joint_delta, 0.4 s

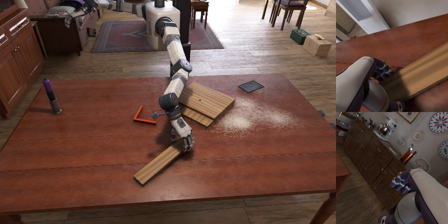R joints 85 60 -71 107 59 -55 39, 640 -238 270, 36 10 -93, 89 24 38, 66, tips 15 7 125, 21 87 126, 4 87 126, -13 87 121, -28 90 109. L joints 10 69 23 39 20 -71 65, 267 922 36, 6 4 -100, 40 -92 -1, 56, tips 16 -12 124, 21 -83 125, 4 -83 125, -12 -83 122, -27 -79 109. Torso joints 596. Base. Camera 587 1634 856, -27 -74 -62, -94 34 0

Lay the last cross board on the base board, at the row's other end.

R503500501499503498498499t500499499i500500500m500500500r500500500l500501500 L371516617650545414475485t502466492i500521497m500511498r500505499l500500500 T497 B500500500
